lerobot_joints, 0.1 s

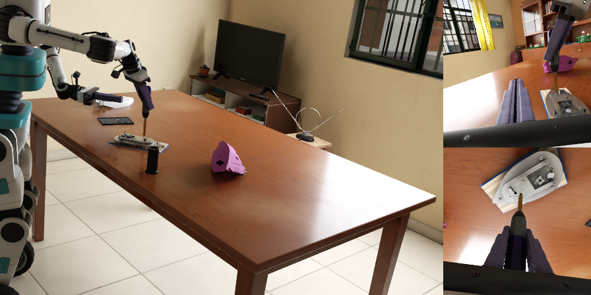R joints 84 22 -96 98 -120 66 -123, 540 -3 168, 41 20 -89, -44 90 0, 29. L joints 16 59 -81 115 -85 -56 -54, 432 163 141, 93 -36 0, -36 -93 0, 2. Torso joints 407. Base. Camera 335 -2084 726, 24 92 -32, 97 -21 12
{"right_j1.pos": 83.7, "right_j2.pos": 22.3, "right_j3.pos": -95.7, "right_j4.pos": 97.6, "right_j5.pos": -119.9, "right_j6.pos": 66.3, "right_j7.pos": -123.4, "right_grip.pos": 23, "left_j1.pos": 15.6, "left_j2.pos": 58.6, "left_j3.pos": -80.9, "left_j4.pos": 115.2, "left_j5.pos": -85.4, "left_j6.pos": -55.8, "left_j7.pos": -54.3, "left_grip.pos": 1, "t1.pos": 407.5, "forward.pos": 0.0, "left.pos": 0.0, "turn_left.pos": 0.0}

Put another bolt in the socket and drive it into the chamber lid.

{"right_j1.pos": 83.5, "right_j2.pos": 22.3, "right_j3.pos": -95.8, "right_j4.pos": 97.6, "right_j5.pos": -120.1, "right_j6.pos": 66.2, "right_j7.pos": -123.4, "right_grip.pos": 15, "left_j1.pos": 15.6, "left_j2.pos": 58.6, "left_j3.pos": -80.9, "left_j4.pos": 115.2, "left_j5.pos": -85.5, "left_j6.pos": -55.8, "left_j7.pos": -54.3, "left_grip.pos": 0, "t1.pos": 407.6, "forward.pos": -0.1, "left.pos": 0.0, "turn_left.pos": 0.0}
